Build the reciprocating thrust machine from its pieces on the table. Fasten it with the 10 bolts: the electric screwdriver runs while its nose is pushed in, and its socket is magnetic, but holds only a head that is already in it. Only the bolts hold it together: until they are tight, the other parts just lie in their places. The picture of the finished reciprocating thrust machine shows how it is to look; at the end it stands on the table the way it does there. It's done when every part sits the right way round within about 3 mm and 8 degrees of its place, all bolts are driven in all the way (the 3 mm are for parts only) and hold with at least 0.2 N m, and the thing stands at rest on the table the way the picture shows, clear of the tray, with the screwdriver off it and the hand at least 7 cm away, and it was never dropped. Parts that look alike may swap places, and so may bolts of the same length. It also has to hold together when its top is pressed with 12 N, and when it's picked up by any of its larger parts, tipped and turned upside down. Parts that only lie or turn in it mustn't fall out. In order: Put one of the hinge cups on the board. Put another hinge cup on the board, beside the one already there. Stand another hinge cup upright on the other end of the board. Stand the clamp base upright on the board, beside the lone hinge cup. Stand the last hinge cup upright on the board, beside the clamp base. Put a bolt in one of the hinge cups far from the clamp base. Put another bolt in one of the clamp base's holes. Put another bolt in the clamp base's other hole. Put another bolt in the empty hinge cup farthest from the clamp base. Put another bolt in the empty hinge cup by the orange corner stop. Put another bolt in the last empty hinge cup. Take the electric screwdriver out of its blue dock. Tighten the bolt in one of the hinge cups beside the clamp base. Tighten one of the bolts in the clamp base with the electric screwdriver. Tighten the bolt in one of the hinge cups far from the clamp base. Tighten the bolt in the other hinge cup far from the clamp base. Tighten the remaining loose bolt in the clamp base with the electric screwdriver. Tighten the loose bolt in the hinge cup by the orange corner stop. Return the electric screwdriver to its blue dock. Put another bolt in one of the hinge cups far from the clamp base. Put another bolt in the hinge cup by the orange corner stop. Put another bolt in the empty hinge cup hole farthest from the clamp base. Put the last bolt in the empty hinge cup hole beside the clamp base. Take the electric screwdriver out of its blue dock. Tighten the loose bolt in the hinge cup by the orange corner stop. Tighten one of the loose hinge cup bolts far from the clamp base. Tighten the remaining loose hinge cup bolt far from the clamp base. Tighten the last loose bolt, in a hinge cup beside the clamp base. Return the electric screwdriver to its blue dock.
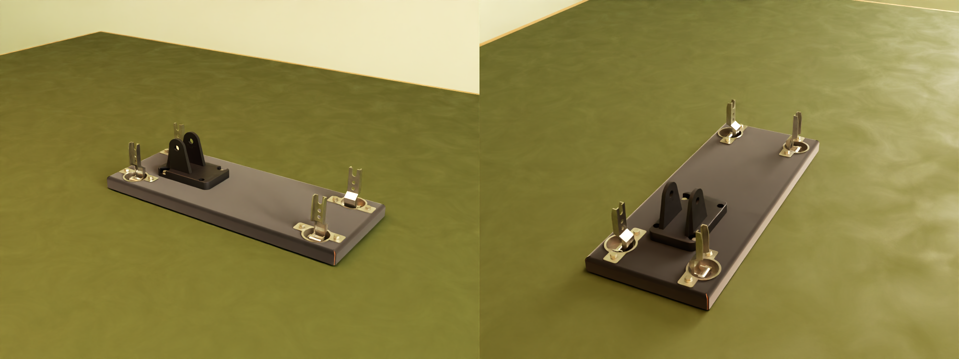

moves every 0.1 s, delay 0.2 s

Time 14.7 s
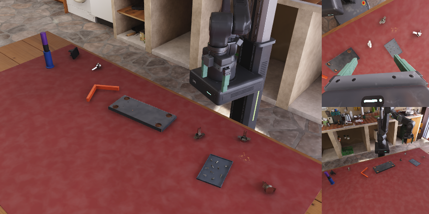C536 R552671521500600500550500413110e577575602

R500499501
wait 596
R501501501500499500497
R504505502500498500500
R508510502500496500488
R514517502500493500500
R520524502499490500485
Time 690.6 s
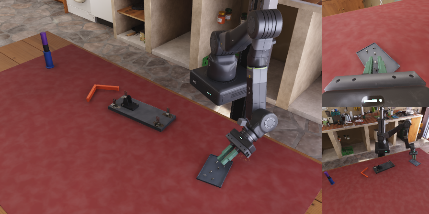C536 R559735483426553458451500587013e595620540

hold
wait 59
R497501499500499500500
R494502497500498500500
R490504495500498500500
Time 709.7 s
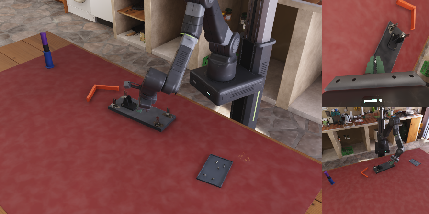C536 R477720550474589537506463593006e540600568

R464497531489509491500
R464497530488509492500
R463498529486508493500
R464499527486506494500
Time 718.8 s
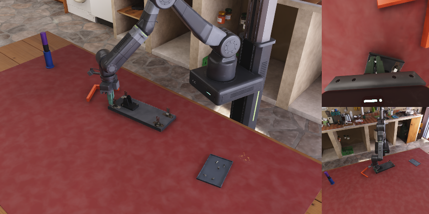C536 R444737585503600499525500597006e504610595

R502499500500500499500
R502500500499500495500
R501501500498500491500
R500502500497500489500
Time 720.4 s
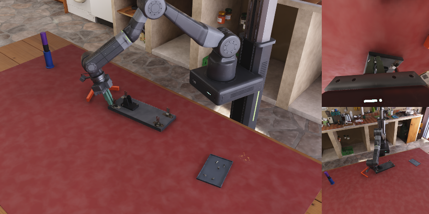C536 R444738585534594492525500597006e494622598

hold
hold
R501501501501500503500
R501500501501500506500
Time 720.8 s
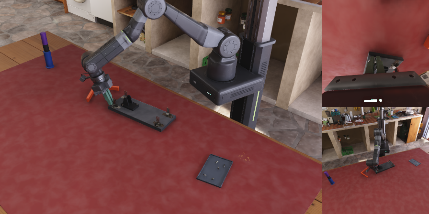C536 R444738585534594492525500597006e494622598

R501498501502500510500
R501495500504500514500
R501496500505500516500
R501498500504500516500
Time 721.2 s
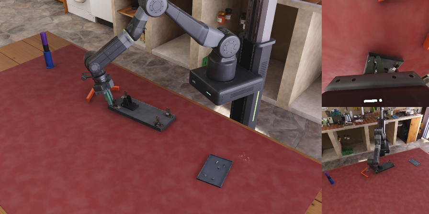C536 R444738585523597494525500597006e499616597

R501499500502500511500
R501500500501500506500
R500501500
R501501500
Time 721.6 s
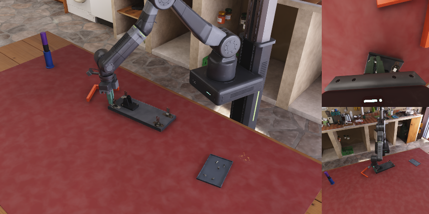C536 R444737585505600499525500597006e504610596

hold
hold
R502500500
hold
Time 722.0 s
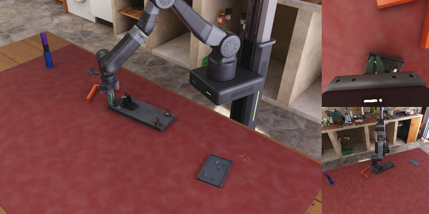C536 R444738585503600499525500597006e504610595

R502500500
R502500500500500499500
R502500500499500495500
R501501500497500490500
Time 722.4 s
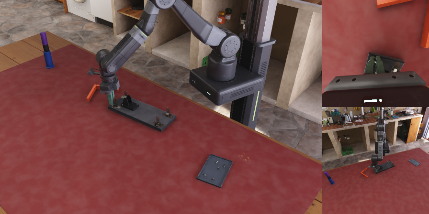C536 R444738585503600499525500597006e504610595

R501501500497500488500
R500501500497500487500
R500501500497500488500
R499501500497500489500
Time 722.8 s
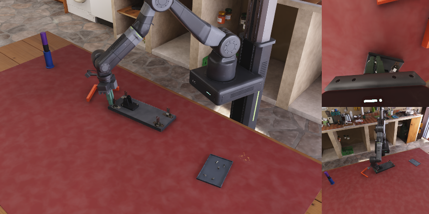C536 R444738585518598496525499597006e498616597

R500500501498500492500
R500500501499500495500
hold
hold
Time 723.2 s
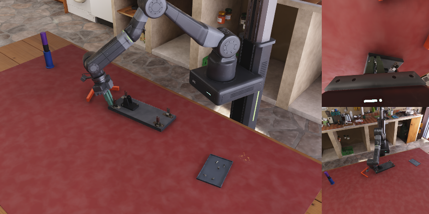C536 R444739585532594492525499597006e494622598

hold
hold
hold
hold
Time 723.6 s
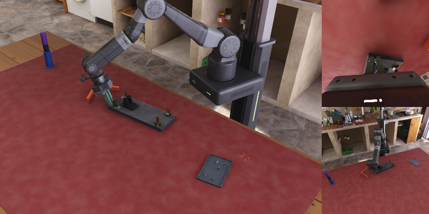C536 R444739585533594492525499597006e494622598

hold
hold
hold
hold
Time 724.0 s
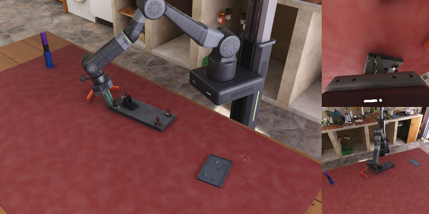C536 R444739585533594492525499597006e494622598

R501498500500500500514
R501498500500500500506
hold
hold
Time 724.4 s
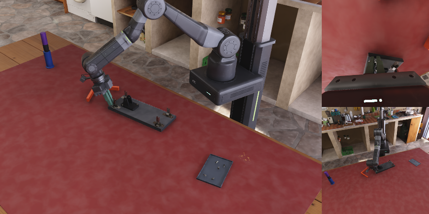C536 R444739585533594492525499597006e494622598

hold
hold
hold
R500498500
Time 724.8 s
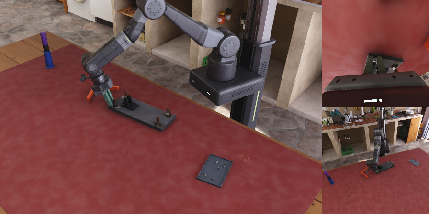C536 R444739585533594492525499597012e494622598

R500495500
R500491501
R499487501
R498482501
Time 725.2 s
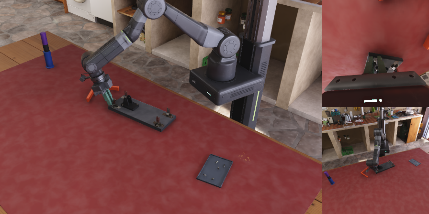C536 R444738585533594492525499597012e494622598

R498479501
R498482501
R499489501
R500495500
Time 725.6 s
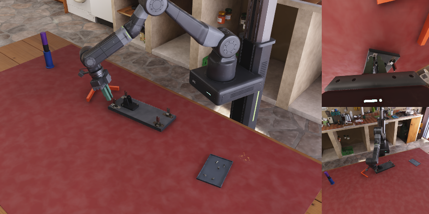C536 R442730586533594492525500597012e496617600

hold
R501499500
hold
hold
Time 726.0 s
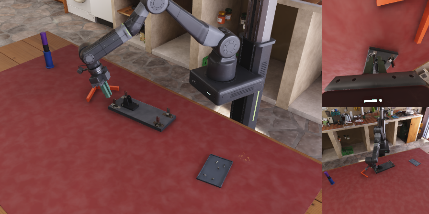C536 R442728586533594492525499597012e497617600

hold
hold
hold
hold
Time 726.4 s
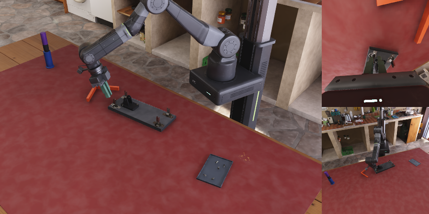C536 R442728586533594492525499597012e497617600

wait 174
R504499498500502500500
R508499494501504501500
R514499488503507501500
R521499483504510501500
R529499477505513501500
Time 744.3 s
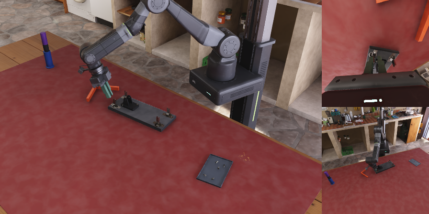C536 R444728585533594492528499596012e498616599

R535498472506517502500
R538498469507519502500
R540498469506519502500
R540499469506519502500
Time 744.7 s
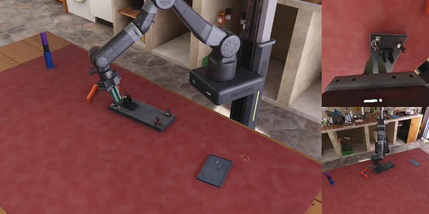C536 R455728575529595493547493588012e506609594

R540499469506519502500
R540499468506519502500
R540499469505520502500
R539499469505520502500
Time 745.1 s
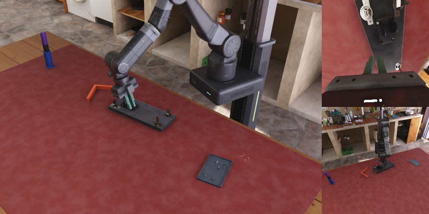C536 R473727561524597494570487570012e518602586

R539499469505520502500
R539498469504520502500
R540498469504520502500
R540498469504520502500
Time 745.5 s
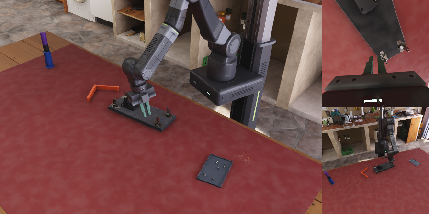C536 R490727546519598496589485544012e530598578

R539497469503520502500
R539497470503520502500
R539498470503520503500
R539498469503520503500
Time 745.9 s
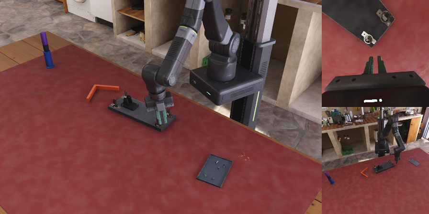C536 R507727532514599497598486514012e542596572

R540498469503520502500
R539499469502520502500
R539499470502520503500
R539498470502520503500
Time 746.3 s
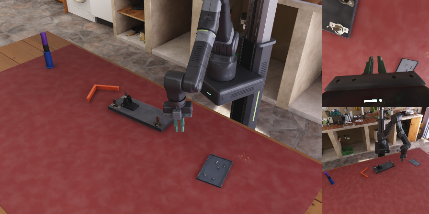C536 R524726518509600498598491483012e555596566

R539498470501521502500
R537499470501520502500
R536501471501519503503
R531505476500516503500
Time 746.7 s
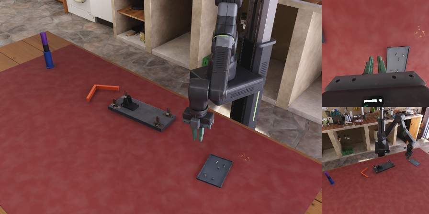C536 R541726503504600499588496453012e566598560

R525509481500513502500
R516512488500509501500
R509514494500505500495
R504512497499502500500
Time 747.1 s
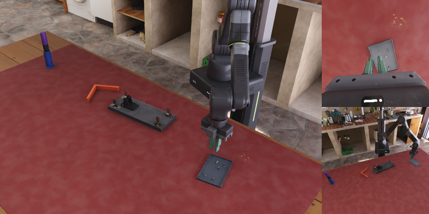C536 R555728492500600500574500433015e575603553

R502509500
R500504501500500500506
hold
R500499501
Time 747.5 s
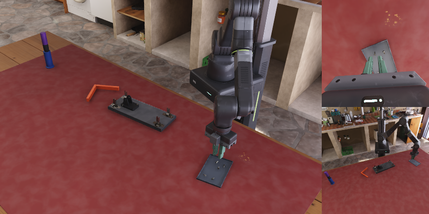C536 R558734490500600500571500430011e577607549

hold
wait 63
R500500501
R499503501
R499507501499501500500
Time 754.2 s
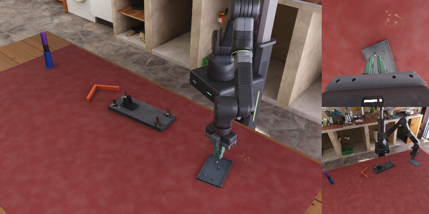C536 R558734490500600501571501430011e577607549

R499511502
R499514503500501499500
R500513501
R500510501
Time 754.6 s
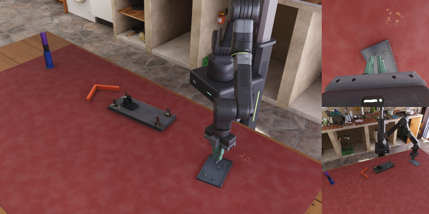C536 R557738490500600500570500429011e576609547

R500507501
R500504501
hold
hold
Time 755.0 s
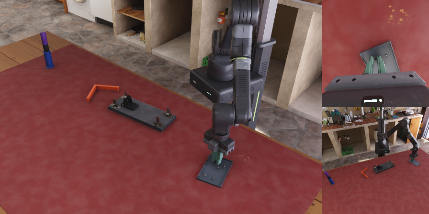C536 R557743490501600500570500429011e576612545

R500499501499500500489
hold
hold
hold
